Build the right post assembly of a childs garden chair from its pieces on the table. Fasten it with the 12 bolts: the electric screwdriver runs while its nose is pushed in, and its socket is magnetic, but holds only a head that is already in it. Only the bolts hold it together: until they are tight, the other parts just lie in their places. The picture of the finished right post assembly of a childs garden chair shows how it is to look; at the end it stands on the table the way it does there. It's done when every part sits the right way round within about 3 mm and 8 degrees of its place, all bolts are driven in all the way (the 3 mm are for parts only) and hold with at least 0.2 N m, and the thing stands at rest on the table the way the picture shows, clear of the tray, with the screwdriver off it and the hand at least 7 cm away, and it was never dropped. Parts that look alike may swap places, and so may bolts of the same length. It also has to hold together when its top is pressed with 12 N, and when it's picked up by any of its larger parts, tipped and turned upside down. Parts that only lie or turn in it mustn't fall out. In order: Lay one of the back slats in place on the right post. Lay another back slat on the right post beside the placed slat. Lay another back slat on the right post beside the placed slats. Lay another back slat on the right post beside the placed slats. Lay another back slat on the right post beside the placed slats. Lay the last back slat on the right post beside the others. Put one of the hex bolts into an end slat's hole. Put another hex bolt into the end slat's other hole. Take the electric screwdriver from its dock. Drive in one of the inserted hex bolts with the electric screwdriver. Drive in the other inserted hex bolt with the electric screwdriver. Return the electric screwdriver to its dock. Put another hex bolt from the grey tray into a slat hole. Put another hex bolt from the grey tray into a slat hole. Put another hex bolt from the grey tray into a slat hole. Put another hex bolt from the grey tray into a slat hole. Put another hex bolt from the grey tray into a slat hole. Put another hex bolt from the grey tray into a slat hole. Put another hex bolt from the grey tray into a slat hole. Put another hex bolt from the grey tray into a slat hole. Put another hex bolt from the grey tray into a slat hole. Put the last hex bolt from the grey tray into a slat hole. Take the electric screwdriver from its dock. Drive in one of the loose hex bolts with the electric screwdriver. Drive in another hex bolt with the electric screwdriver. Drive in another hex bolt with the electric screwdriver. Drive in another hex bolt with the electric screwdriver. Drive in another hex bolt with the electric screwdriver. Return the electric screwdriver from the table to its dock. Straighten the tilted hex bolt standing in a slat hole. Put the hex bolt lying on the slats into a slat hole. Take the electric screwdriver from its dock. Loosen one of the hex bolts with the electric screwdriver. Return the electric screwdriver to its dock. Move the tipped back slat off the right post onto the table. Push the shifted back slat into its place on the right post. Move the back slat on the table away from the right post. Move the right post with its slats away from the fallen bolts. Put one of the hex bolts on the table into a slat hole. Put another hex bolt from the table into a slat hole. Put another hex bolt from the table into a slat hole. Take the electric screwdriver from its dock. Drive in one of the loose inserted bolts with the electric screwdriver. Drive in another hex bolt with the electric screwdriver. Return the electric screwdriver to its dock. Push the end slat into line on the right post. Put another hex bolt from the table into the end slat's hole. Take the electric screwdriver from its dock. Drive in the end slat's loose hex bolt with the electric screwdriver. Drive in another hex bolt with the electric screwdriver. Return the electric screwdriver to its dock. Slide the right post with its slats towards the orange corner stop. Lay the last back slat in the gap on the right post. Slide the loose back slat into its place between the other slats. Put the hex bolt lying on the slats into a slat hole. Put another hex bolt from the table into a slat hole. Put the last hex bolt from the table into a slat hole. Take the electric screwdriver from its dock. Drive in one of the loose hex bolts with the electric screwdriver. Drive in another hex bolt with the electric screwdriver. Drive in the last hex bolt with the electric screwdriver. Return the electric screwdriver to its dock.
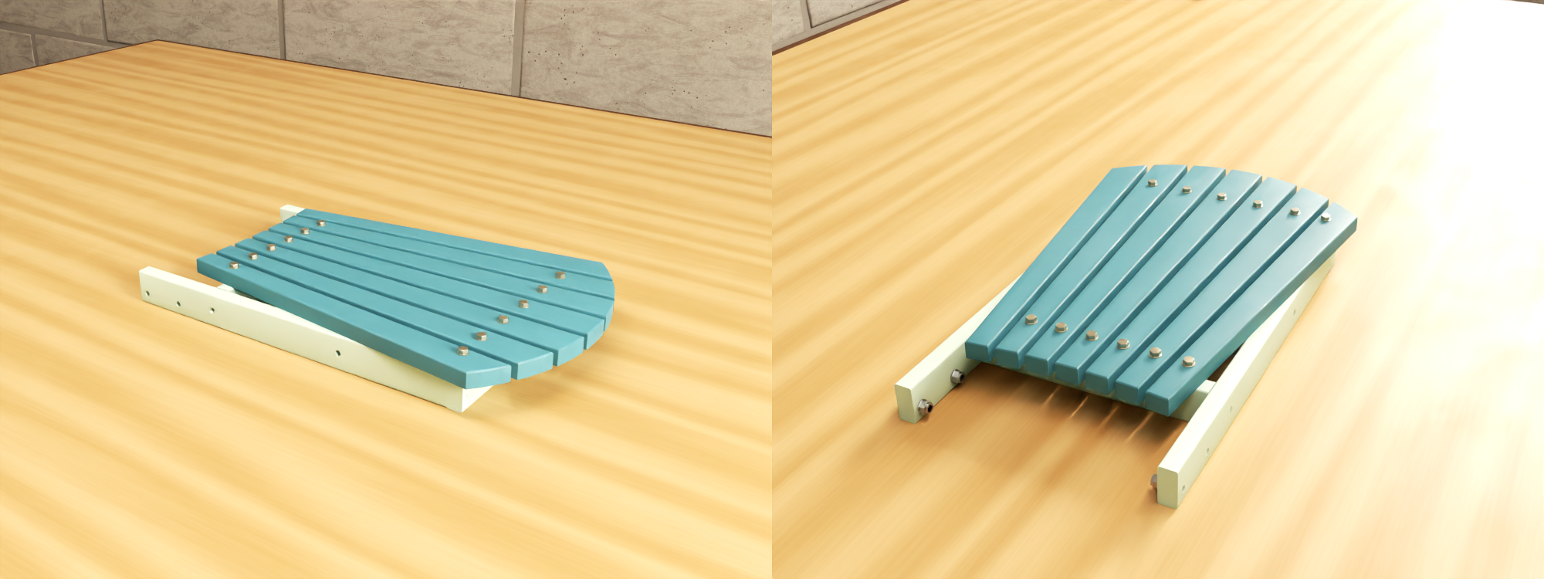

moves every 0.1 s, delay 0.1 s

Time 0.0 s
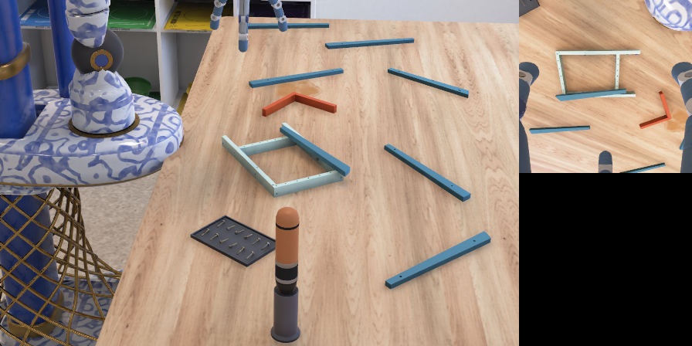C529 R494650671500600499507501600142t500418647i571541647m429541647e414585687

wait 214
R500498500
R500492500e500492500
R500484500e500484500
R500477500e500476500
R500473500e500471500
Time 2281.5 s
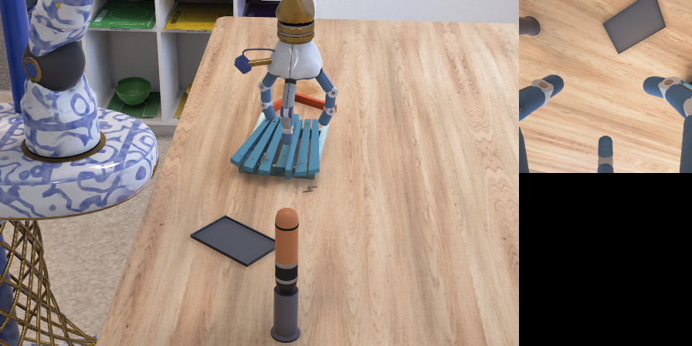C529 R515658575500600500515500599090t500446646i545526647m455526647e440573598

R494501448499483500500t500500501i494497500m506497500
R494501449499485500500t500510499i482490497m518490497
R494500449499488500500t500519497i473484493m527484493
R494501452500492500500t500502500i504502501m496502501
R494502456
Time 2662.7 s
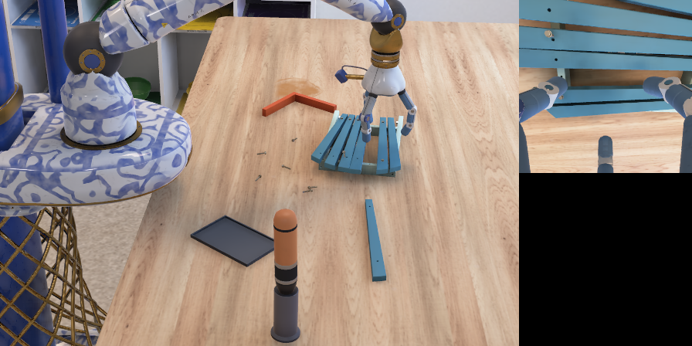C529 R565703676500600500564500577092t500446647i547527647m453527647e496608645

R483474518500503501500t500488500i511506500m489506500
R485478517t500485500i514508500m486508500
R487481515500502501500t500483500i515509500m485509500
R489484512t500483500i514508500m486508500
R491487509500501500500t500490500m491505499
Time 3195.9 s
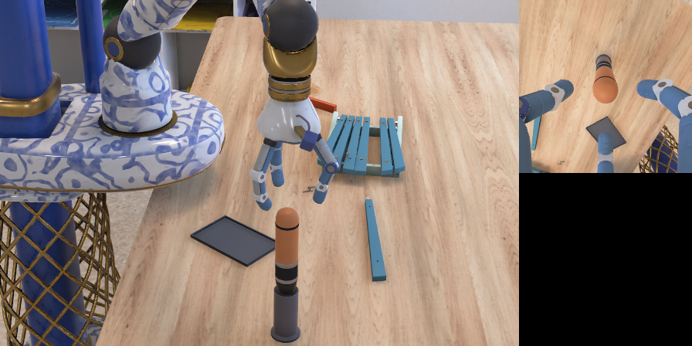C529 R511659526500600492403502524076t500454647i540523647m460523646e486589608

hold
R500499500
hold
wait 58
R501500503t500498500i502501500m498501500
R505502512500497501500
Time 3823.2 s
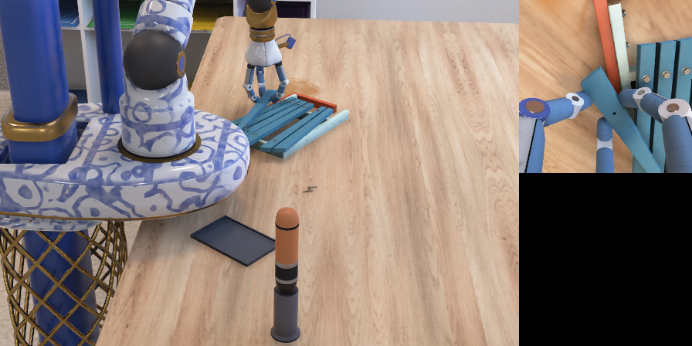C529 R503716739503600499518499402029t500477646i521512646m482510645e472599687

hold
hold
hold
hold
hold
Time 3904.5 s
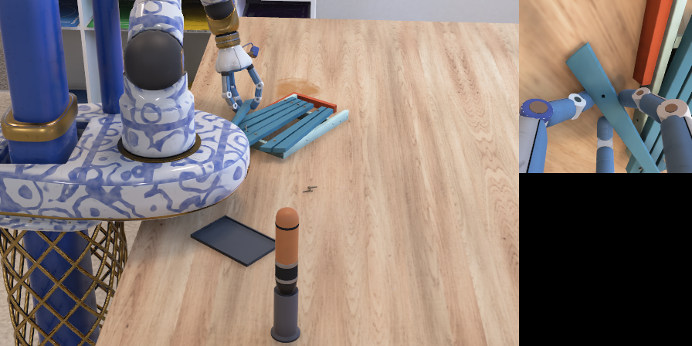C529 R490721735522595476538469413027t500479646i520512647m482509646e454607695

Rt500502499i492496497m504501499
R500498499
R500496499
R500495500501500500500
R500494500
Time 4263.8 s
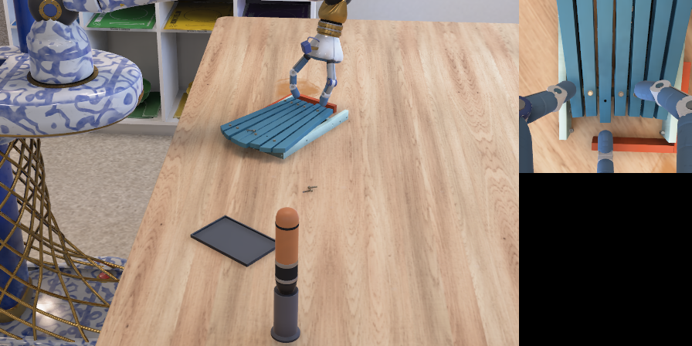C529 R533712728480594472458517589070t500457647i537521646m463521647e472635716

R500505500
R501505500
R500505499
R499503498
R498501497
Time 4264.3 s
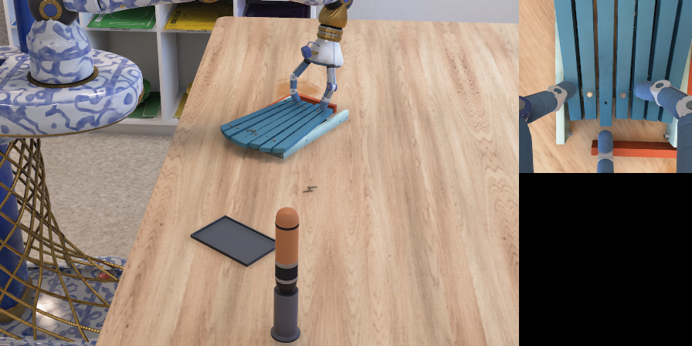C529 R533715727480594472458517589070t500457647i537521646m463521647e472637716

R498500497
R497500498
R497499498
R497499498
R498499498
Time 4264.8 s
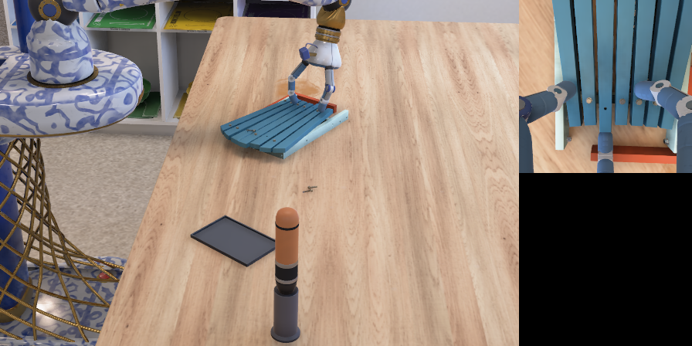C529 R532715726480594472458517589070t500457647i537521646m463521647e472634713

R499500498
R499500498
hold
hold
hold
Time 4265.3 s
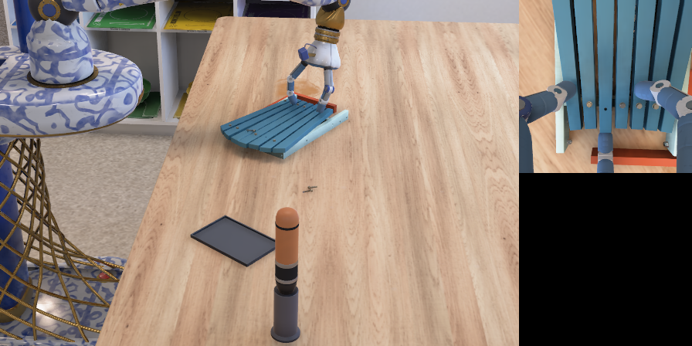C529 R532715725480594472458517589070t500457647i537521646m463521647e472634712

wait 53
R498499499
hold
R498499499
hold
R499500499
hold
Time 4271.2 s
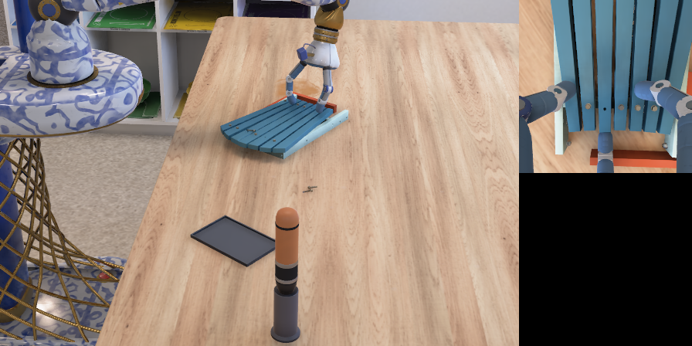C529 R531714725480594472458517589070t500457647i537521646m463521647e472632711

hold
hold
hold
hold
hold
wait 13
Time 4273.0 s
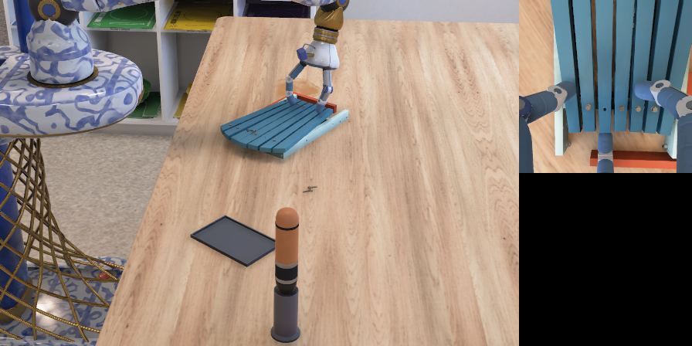C529 R531715725480594472458517589070t500457647i537521646m463521647e472632711

hold
hold
hold
hold
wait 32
R499499499
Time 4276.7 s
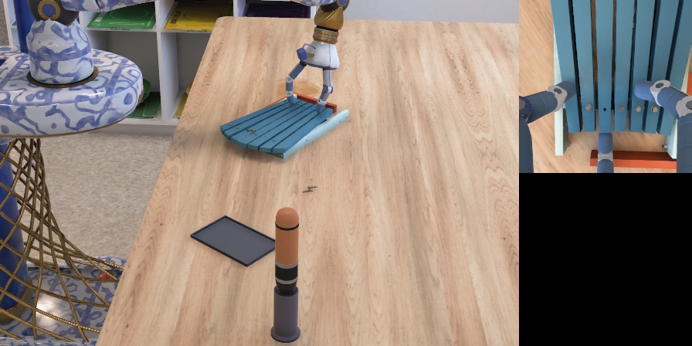C529 R531715725480594472458517589070t500457647i537521646m463521647e472632711

hold
R499500499
hold
hold
hold
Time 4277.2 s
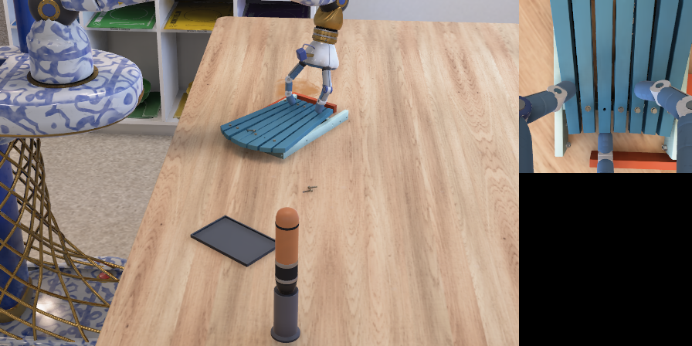C529 R531715724480594472458517589070t500457647i537521646m463521647e472632711

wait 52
R501499501500499500500
R502498502
R502496503
R502492503
R502487502
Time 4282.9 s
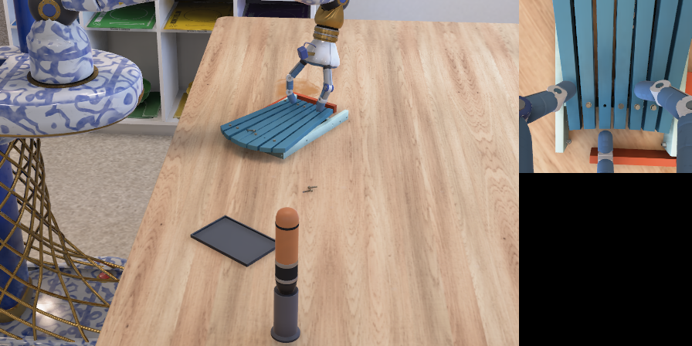C529 R531713725480594472457517589070t500457647i537521646m463521647e472632712

R501483501
R500479500e498492498
R500478500
R500479500
R500482501
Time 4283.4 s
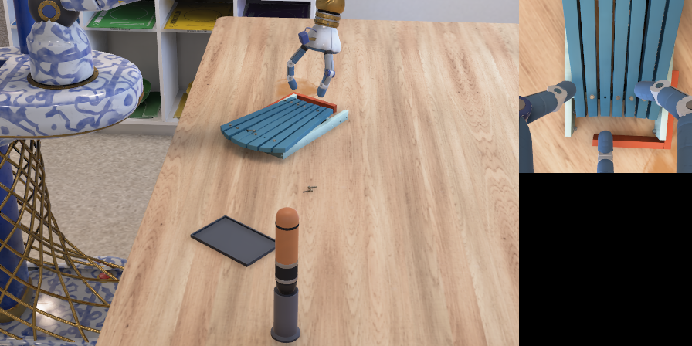C529 R532703726480594472457517589070t500457647i537521646m463521647e471628712

R500485500
R500490500
hold
hold
hold
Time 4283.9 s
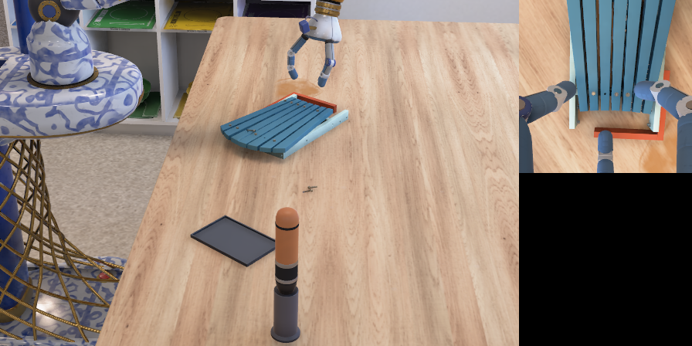C529 R532699726480594472457517589070t500457647i537521646m463521647e470626712

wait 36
Rt500496501i504502501m497502501
Rt500486503i513508503m487508503
Rt500474502i522513502m478513502
Rt500471500i524514500m476514500
Rt500478497i522513497m478512497
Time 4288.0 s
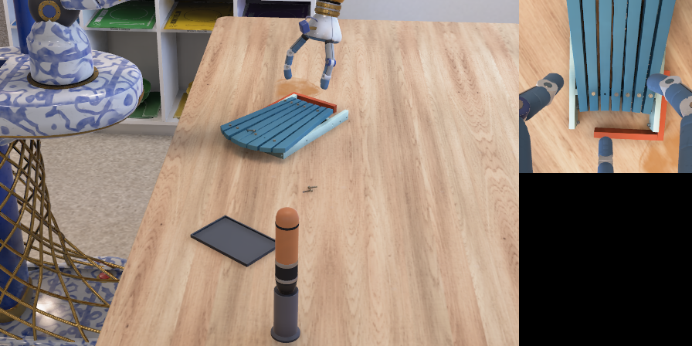C529 R532699726480594472457517589109t500437650i554531650m446531650e470626712

Rt500487497
Rt500492498i507504498m493504498
hold
hold
Rt500501500
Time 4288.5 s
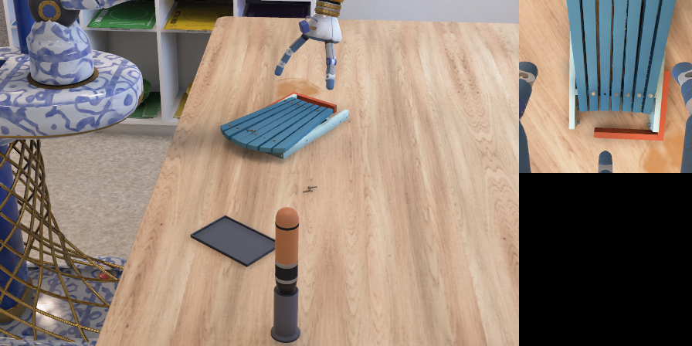C529 R532699726480594472457517589142t500417647i571541647m429541647e470626712

hold
hold
R497500497499503499500t500505500i496497500m504498500
R492501493499509496500t500505500
R487502489500515493500t500509500i492495500m508495500
R483503485501519492500t500505501i497499501m503498501
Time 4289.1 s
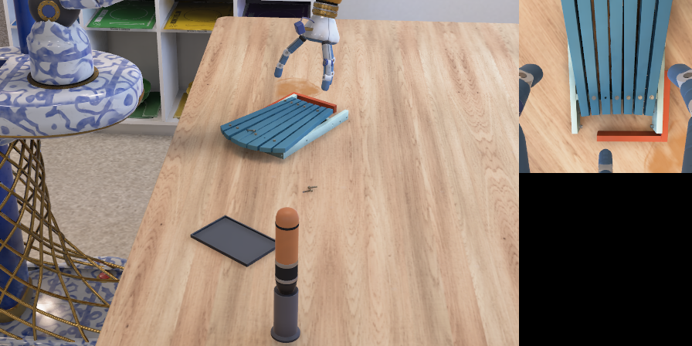C529 R530699724482594473465520592138t500423647i567538647m433539647e470623710

R481503484501521492500t500508502i488494503m511493503e487472469
R480503484501521492500t500517502i477487503m523487503
R481504484501521493500t500517502i477486502m523487502
R481504484502522493500t500521500i473484498m528484498
R481504484502522493500t500514499i484491497m516491497
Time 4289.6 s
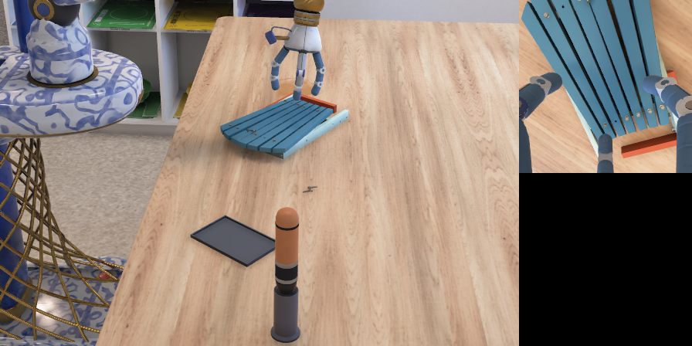C529 R521701716487597480504520598088t500443649i543524650m457525650e463609695

R480503484502522494500t500525494i476486490m524486490
R481504484502522494500t500517495i487492493m513493493
R481505484503522494500t500523492i481489489m519489490
R481504483503522495500t500511495i493496495m507496496
R481504483503522495500t500492499i507504492m494504492
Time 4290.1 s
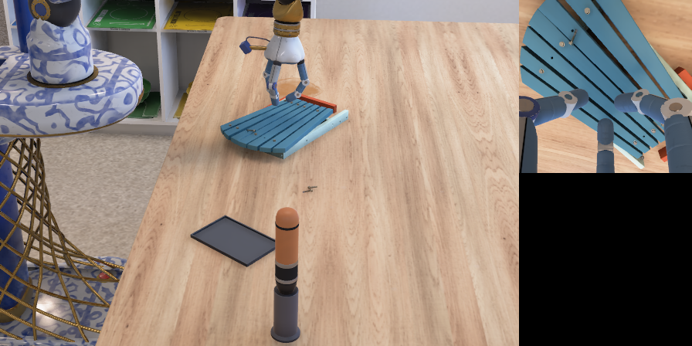C529 R512704707492599489544513589022t500475642i514508639m486508639e455598687

R481504484503522495500t500493495i513508495m487508494
R481505484504522496500t500495492
R482505484504521496500t500495496i501501499m499500499e484490487
R482506485504520496500t500500496i497498500
R484506486503515497500t500507498i492495500m508495500
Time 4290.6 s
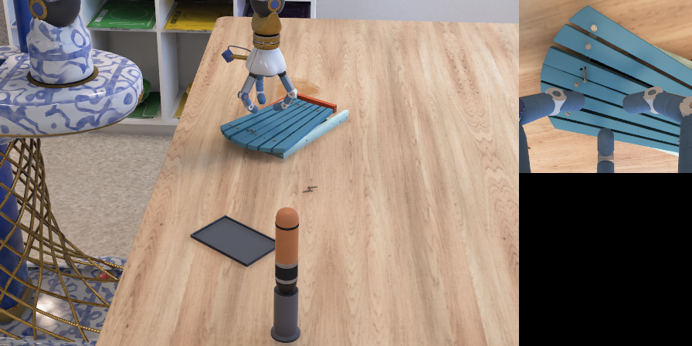C529 R502707697499600498578502563040t500467635i522513633m478513633e445590680

R486506488t500510498i496497500m505497500
R489507491t500508499i493496500m508496500
R492509494t500508500m505497500
R495508497500500501500t500511500i495497500m505497500
Rt500502499i498499499m502499499
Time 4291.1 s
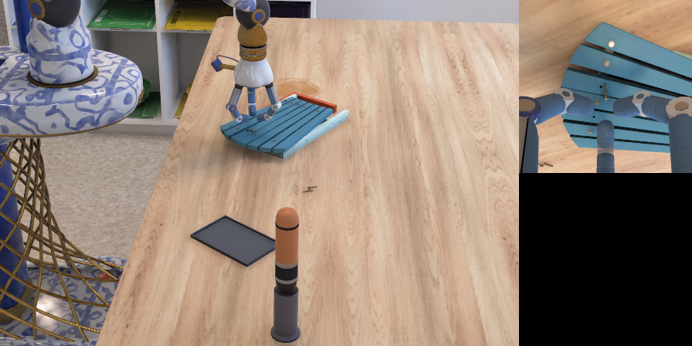C529 R497711693499600500582501558017t500482633i514508633m487508633e443589677

Rt500502497i493496496m508496496
Rt500506495i486492491m513492491
Rt500512492i482490486m518490486
Rt500511493
Rt500499504i505504504m495506504
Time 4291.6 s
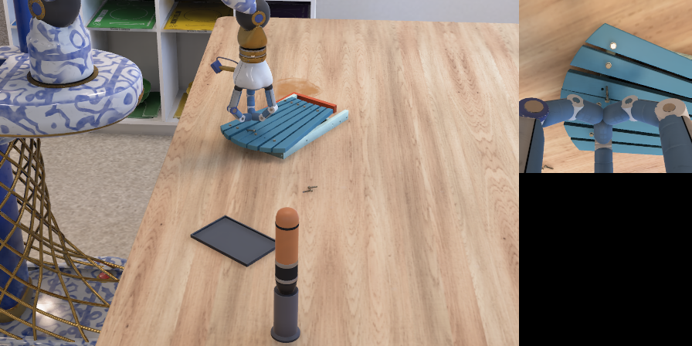C529 R497711693499600500582501557000t500489628i506502628m494500628e443589677

hold
Rt500498504m495505504
hold
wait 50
R501500500500499500500
R502500500500497500500
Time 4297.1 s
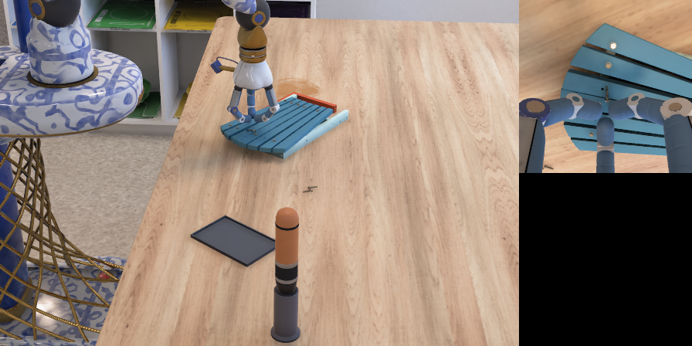C529 R497711693499600500582501558009t500488633i511506632m489506632e443589677

R502500500500495500500
hold
hold
R500499501
hold
